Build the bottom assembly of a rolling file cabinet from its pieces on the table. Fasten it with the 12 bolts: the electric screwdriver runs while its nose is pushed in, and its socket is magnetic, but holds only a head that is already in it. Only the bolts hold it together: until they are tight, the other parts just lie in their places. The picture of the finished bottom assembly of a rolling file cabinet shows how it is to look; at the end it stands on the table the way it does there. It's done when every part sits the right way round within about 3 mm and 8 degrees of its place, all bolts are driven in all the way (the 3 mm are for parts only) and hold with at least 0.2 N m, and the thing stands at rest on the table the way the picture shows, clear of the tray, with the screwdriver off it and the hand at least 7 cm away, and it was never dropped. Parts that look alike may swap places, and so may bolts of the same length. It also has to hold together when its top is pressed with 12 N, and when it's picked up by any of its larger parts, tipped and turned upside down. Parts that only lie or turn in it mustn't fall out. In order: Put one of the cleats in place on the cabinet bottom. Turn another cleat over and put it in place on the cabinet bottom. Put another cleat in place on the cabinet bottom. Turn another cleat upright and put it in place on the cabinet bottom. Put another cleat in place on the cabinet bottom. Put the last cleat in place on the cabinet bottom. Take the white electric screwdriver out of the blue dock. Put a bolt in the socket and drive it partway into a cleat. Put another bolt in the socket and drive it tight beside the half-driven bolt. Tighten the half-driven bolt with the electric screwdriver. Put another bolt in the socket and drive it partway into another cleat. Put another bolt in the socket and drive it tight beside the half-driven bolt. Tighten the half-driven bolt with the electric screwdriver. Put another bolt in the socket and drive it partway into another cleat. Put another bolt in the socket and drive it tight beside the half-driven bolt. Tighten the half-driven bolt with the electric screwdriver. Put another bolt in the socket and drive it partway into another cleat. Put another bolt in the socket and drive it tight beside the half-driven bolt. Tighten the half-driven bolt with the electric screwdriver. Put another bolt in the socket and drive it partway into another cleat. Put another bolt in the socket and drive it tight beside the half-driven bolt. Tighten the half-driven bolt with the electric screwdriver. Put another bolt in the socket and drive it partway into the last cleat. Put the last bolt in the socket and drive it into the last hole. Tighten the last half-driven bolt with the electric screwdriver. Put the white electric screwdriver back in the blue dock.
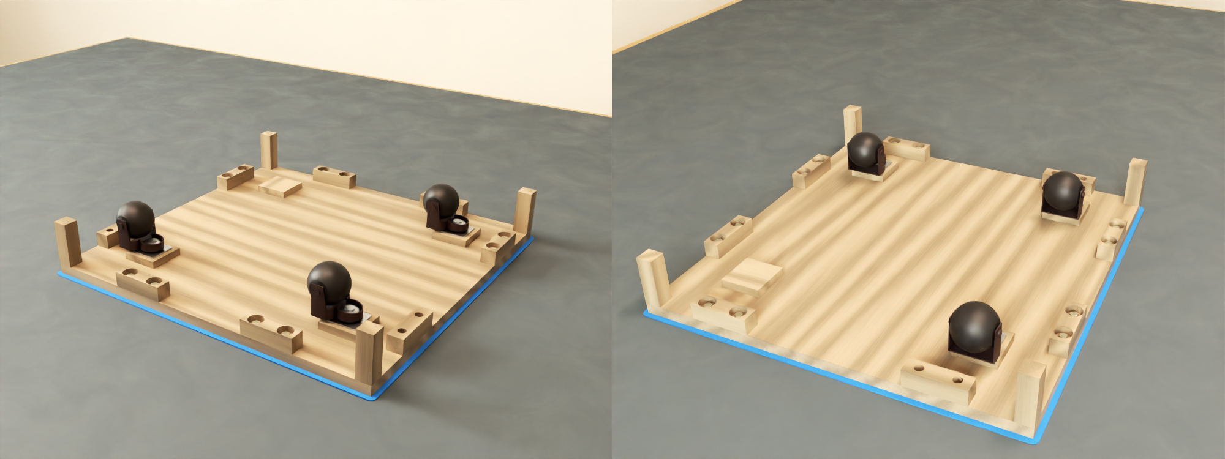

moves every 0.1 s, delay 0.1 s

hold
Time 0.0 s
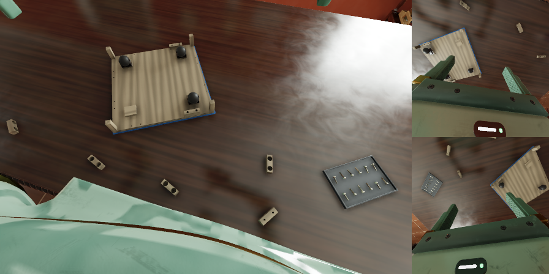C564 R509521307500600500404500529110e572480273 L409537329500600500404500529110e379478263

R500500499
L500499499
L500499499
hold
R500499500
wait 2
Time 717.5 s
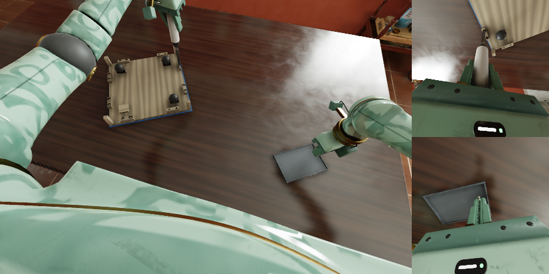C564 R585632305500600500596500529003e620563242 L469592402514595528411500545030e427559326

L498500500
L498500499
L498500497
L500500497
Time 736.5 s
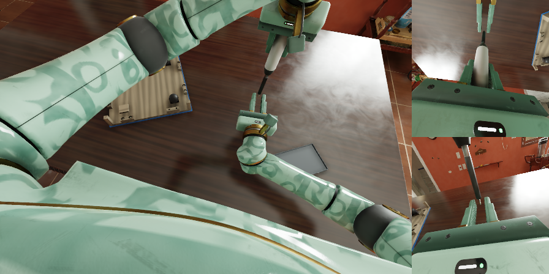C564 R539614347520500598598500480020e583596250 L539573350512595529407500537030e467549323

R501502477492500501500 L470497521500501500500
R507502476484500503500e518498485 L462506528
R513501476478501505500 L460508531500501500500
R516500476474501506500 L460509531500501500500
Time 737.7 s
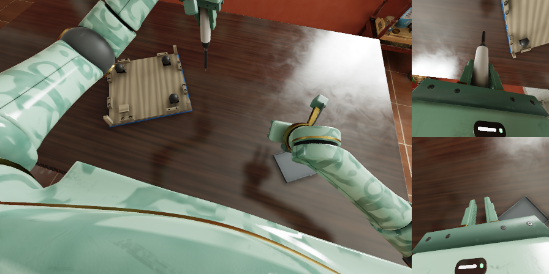C564 R554614318512580559598500480020e599590239 L494579386513595528409500542030e437557327

R517498477472501506500 L458509534500502500500
R516498479473501505500 L460508533
R515498481476500505500 L464506530501501500500
R512499484481500504500 L473504522
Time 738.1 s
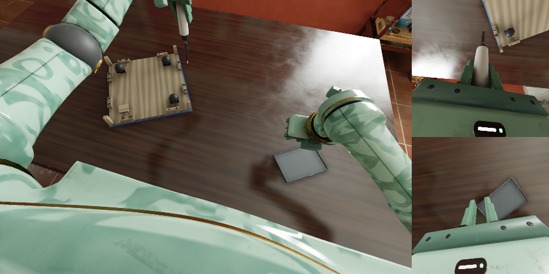C564 R561614309505597524598500480020e603585244 L476583401514595528410500544030e432555328

R509499487486501503500 L483502514
R506499491491501502500 L491499508
R503499495495500501500 L495498504
R501499498497500500500
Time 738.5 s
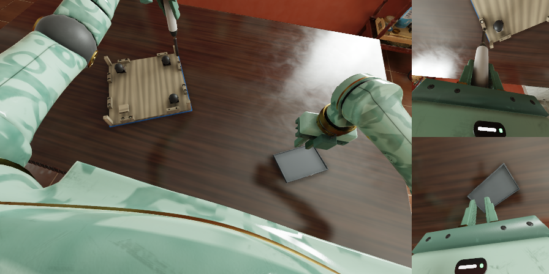C564 R565614303500600503598501480020e608578247 L467585408514595528410500545030e431552329

hold
hold
hold
hold
hold
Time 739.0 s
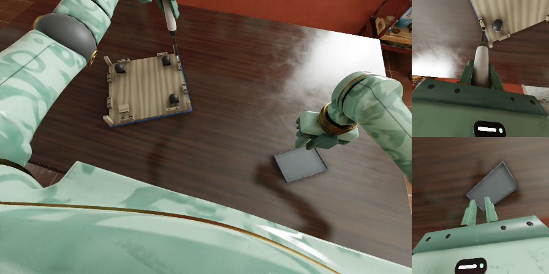C564 R565614303500600500598500480020e608577248 L467585408514595528410500544030e431552329

hold
hold
hold
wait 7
L500504499
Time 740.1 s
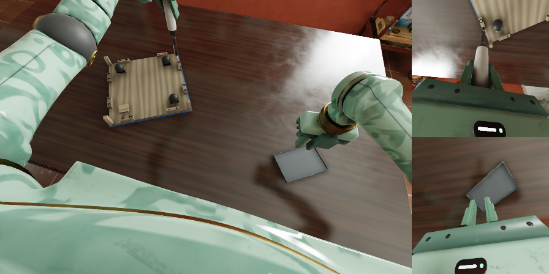C564 R565614303500600500598500480020e608577248 L467585408514595528410500544030e431552329

L501511499
L501514499
L501511499
L500506498
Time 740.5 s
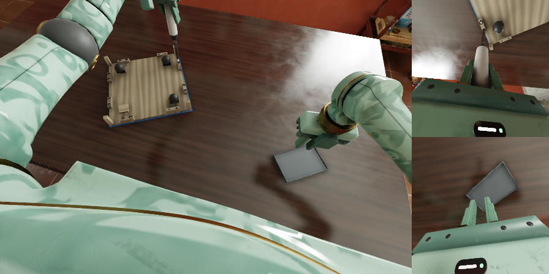C564 R565614303500600500598500480020e608577248 L467590408514595528410500544030e431554328

L500503498
L500502499
hold
L500500500
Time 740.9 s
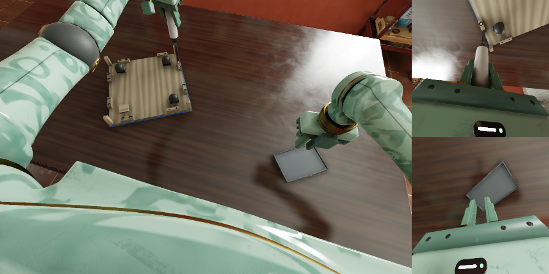C564 R565614303500600500598500480020e608577248 L467592408514595528410500544030e431555328

R500500499 L500500500
hold
L499498499
L498498498
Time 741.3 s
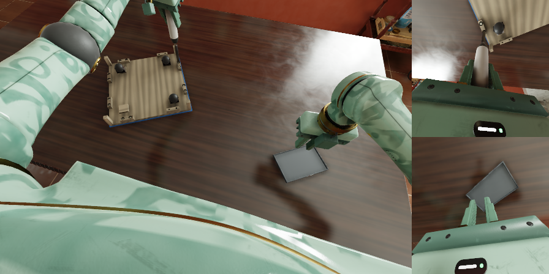C564 R565614303500600500598500480020e608577248 L467592408514595528410500544030e431555328

L499498497
L501498497
L503498498
L502498500
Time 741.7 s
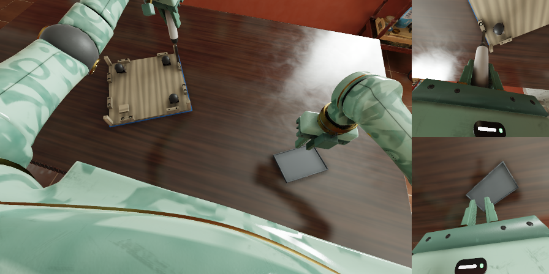C564 R565614303500600500598500480020e608577248 L468592408514595529410500544030e430556327

L501499502499501500500
hold
L499499499500500500500
L497499498
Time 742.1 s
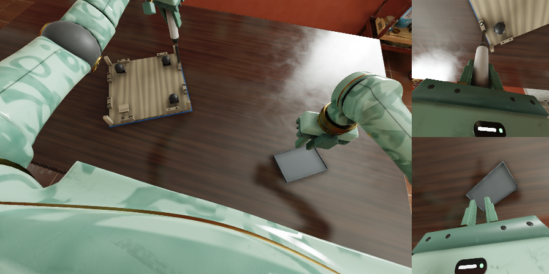C564 R565614303500600500598500480020e608577248 L468592408514595528411500545030e431555328

L497500498
hold
hold
hold
